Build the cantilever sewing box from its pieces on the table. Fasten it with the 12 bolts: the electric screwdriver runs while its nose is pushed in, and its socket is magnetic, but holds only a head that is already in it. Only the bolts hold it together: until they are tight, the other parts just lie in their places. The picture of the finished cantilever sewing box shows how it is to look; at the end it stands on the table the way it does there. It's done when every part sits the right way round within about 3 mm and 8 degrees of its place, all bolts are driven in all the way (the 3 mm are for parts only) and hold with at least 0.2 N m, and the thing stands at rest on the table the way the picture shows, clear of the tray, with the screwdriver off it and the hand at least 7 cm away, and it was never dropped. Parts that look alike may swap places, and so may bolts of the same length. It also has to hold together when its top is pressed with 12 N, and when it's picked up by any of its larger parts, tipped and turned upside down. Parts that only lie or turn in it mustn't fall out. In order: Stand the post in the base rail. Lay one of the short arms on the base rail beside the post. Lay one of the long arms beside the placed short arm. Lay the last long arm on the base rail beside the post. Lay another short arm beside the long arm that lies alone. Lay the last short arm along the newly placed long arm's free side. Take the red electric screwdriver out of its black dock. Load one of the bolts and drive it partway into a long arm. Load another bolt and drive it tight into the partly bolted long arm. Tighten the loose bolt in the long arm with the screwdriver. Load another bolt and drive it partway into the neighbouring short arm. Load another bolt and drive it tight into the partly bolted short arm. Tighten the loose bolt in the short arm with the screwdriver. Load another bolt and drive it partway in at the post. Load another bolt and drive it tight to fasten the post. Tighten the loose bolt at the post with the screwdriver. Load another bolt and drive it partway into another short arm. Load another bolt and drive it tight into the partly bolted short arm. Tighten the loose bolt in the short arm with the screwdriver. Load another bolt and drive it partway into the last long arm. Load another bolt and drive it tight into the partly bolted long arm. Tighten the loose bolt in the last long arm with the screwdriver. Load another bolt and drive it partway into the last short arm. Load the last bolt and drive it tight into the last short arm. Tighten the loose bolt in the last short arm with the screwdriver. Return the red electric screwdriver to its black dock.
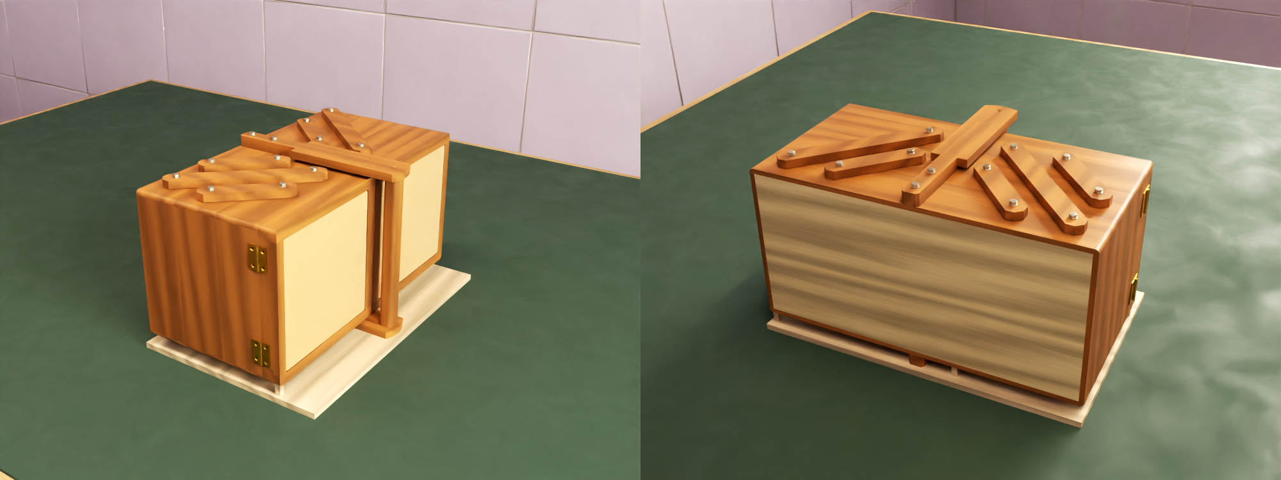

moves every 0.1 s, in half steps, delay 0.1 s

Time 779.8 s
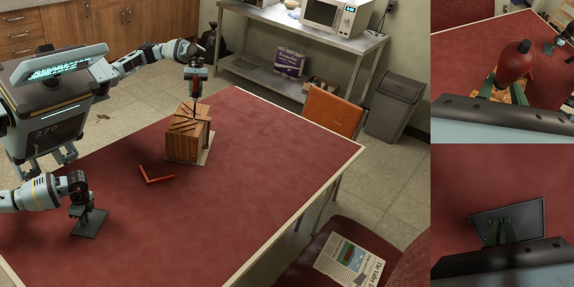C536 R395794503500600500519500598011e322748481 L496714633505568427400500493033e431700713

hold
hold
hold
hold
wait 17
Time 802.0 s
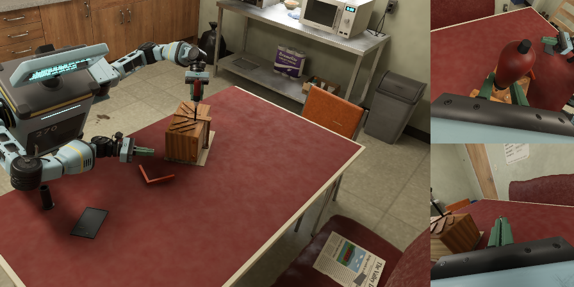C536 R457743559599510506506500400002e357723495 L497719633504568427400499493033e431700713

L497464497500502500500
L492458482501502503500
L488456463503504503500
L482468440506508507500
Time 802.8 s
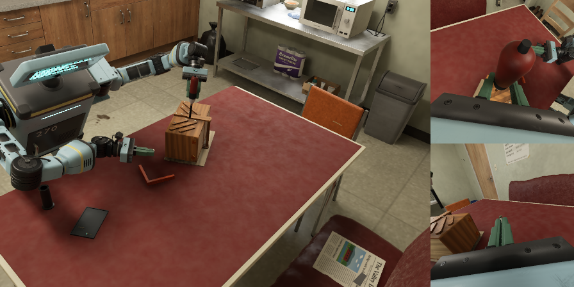C536 R457743559599511506506500400002e357723495 L492708616496573432400493499033e448711698

L462492409506504502500
R500502500500498500500 L460494408504504500500e540512428
L455492410503502497500
L449488414501500496500
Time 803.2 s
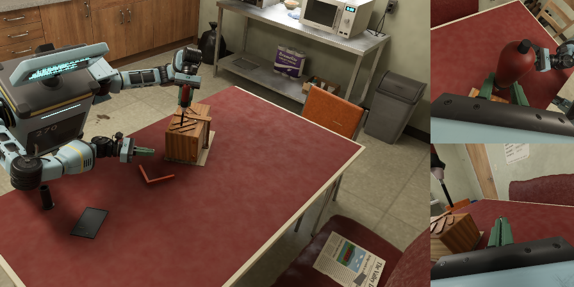C536 R457743559599510507507500400002e357723495 L483707595492576436400492503033e459716681

R497498501 L447486418498498495500
L447486418496496494500
L446482416494494493500
L443480419489492494500
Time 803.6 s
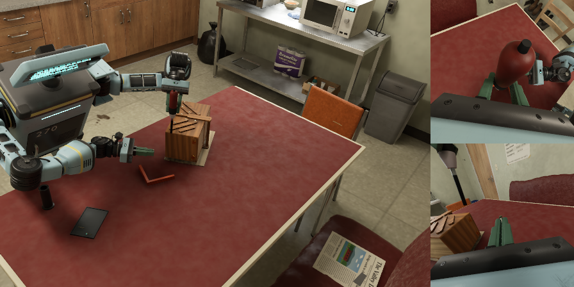C536 R457743559599510507507500400002e357724494 L474705579495577436400495501033e464716667

L442486427488492493500
L445500436487492495500
L453516450488494498500e501510479
L473526475492498499500
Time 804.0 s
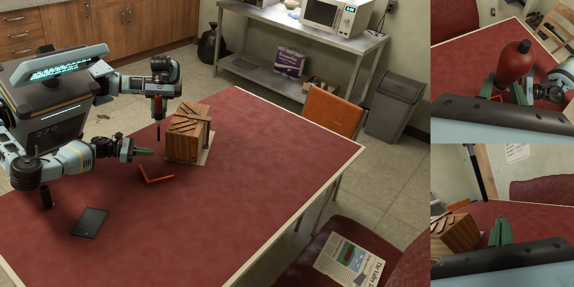C536 R457743559599510507507500400002e357724495 L460702560504571430400500495033e467716655

L489524494
L499516502
hold
R500496500
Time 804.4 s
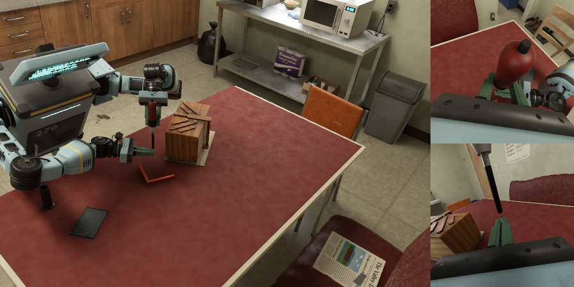C536 R457743559599511507507500400002e357723495 L456707557505568427400500494033e466719655

R500498500
hold
hold
hold
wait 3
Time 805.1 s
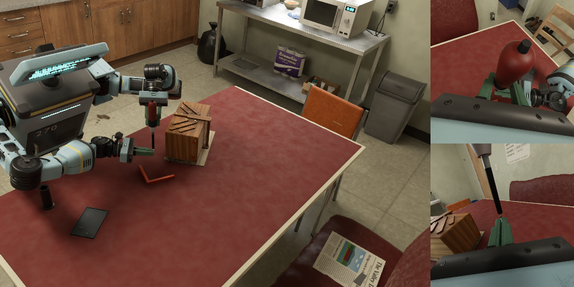C536 R457743559599510507507500400002e357723495 L456707557505569427400500494033e466719655

hold
hold
hold
hold
hold
hold
hold
hold
hold
hold
hold
L500498500
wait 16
R498496499
R497490497
R498486495
R498488499
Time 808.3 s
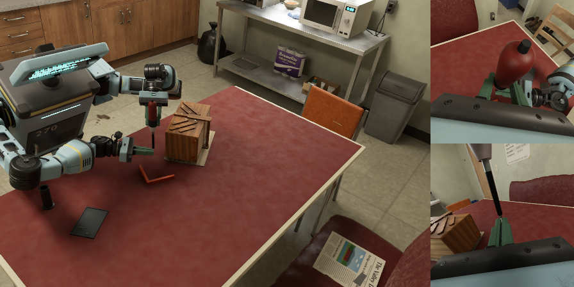C536 R457742559599510507507500400002e356722494 L456707557505569427400500494033e466719655

R499490502
R501486503
R501484503
R502484501
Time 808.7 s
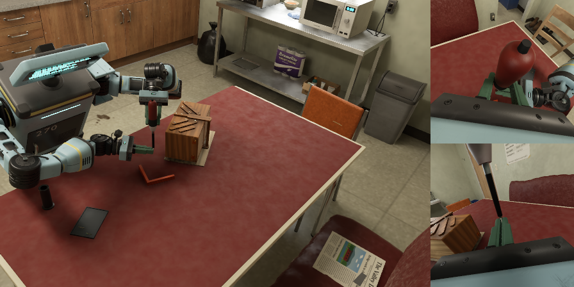C536 R457740559599511507507500400002e356721494 L456707557505568427400500494033e466718655

R501486503
R499488504
hold
R497494501
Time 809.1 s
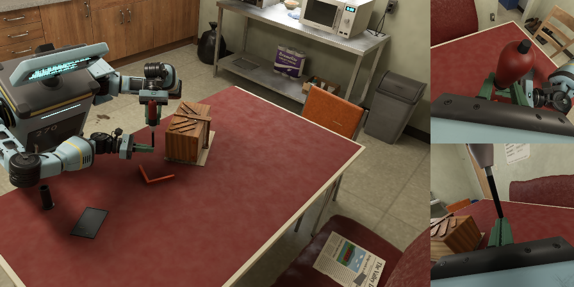C536 R457739559599512507507500400002e357719494 L456706557504568427400500494033e466718655

R498496499
R501496498
R501500498
R500504500
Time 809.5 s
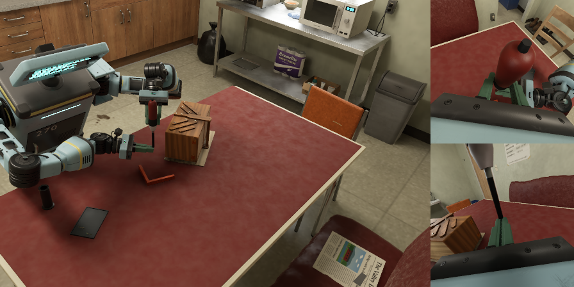C536 R457739559599511507507500400002e357720494 L456706557505568427400500494033e466718655

R499506502 L500506500502500501500
R499506502
R500506500
R500504500
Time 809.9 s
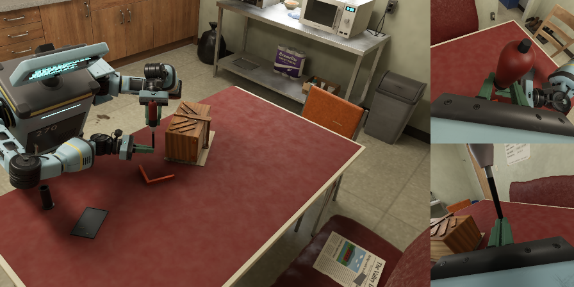C536 R457740559599510507507500400002e357721494 L456707557505569427400500494033e466718655

hold
hold
hold
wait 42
R500500500500500500514
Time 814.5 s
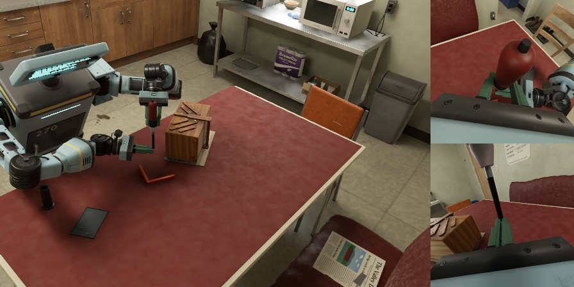C536 R457740559599510507507500400002e357721494 L456707557505569428400500494033e466719655

R500500500500500500509
hold
hold
R494502500
R481506499
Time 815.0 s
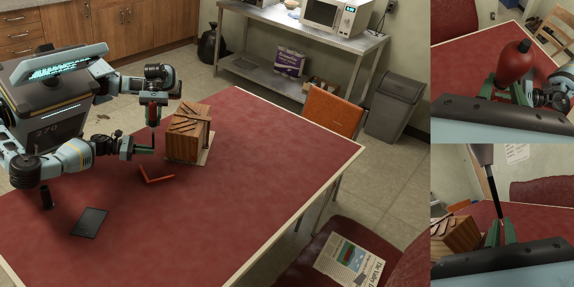C536 R457740559599510507507500400011e357721494 L456707557505569427400500494033e466719655

R467512492512502507500 L500492500
R453518482536506518503e469510473 L500480500
R449524472553512529500 L502468511
R450528462564516535494 L506456534
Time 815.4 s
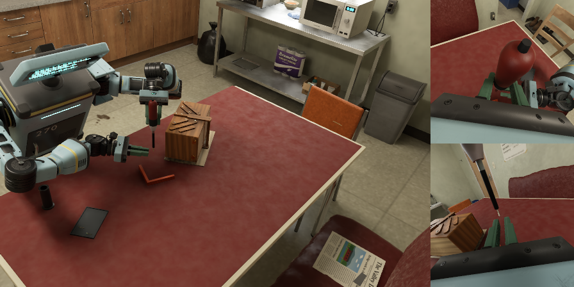C536 R450743557599516507504513401014e352723491 L457706557505569428400500494033e467718654

R453530454568520536500 L512458558
R456530451568524536500 L515472578
R458528446565530537500 L518486588
R459526444563534537500 L519494591498498499500
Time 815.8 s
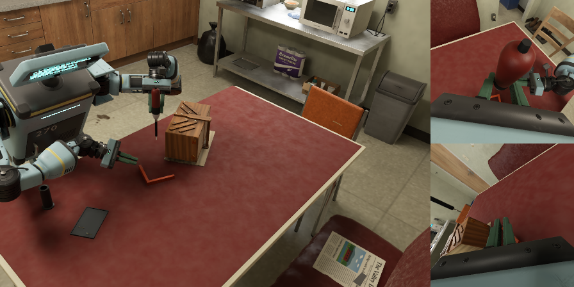C536 R440749547592539506481558421006e341728483 L459698568505569427400500494033e465715662

R458528441563538537500 L519500591
R456532441559542537500e458506480 L522504589
R459534440557546536500 L523508588e442480608
R463532439552548537500 L519512586
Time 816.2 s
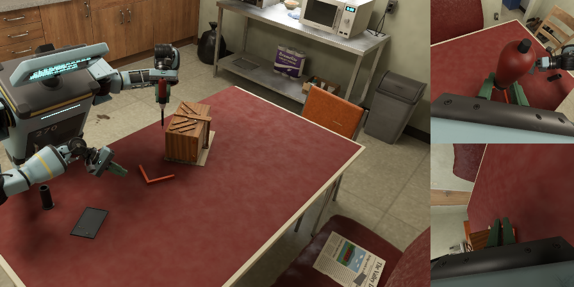C536 R430756534579561505444576465006e331730478 L463698588506568427400500493033e458714684

R464530437549552535500 L514518587
R463528439545554534500 L514526587e390436606
R461530440542558535500 L513536578
R464530442540560536500 L512548558
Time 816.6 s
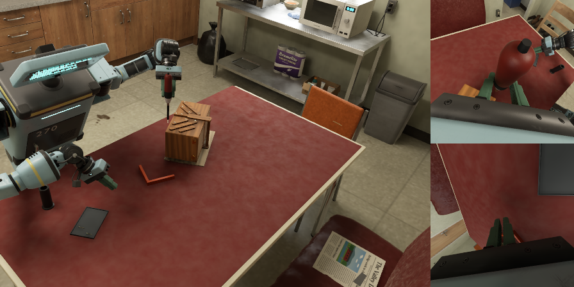C536 R422762521562578504423561519006e324732476 L467702607505568427400500493033e437703709

R466532442536562535500e491498496 L506554534
R467534440530566535500 L503542516
R465536440526568533500 L500528504
R465538444523570534500
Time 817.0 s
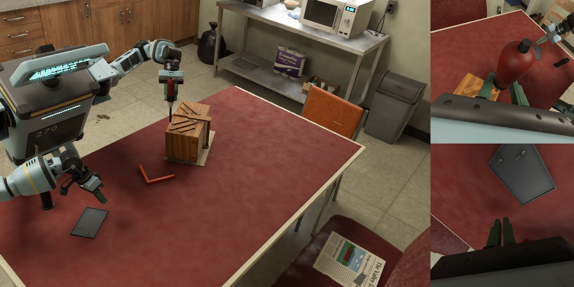C536 R414769508541591503433529568006e322732475 L469713616505568427400500493033e424698717

R469540448519572535500
R472542451513572533500
R474546456510570531500e516504508
R479548466506566530500
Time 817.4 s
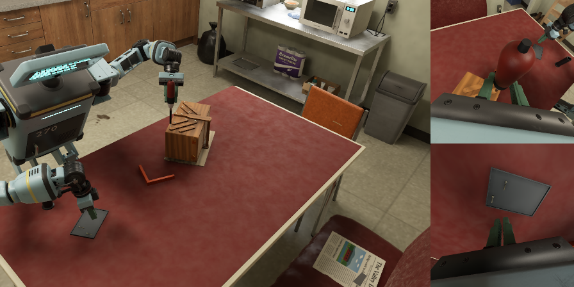C536 R407778496518598501475503597006e323734476 L469714616505568427400500493033e424698717

R486544480502552524500
R494538493500530513500 L499500502
R499522497499512504500
R500508500
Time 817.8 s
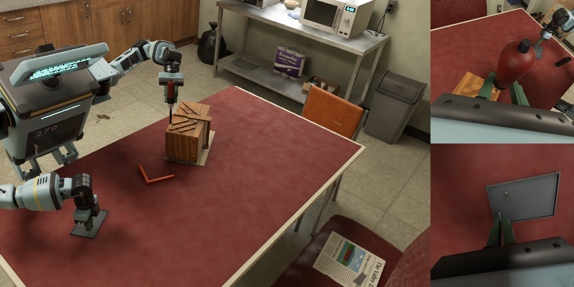C536 R404788491501600500514500599006e327737479 L469715616505568427400500493033e424698717

R500502500
hold
L500498500
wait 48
R500502500 L500500500
R501504498 L504502500
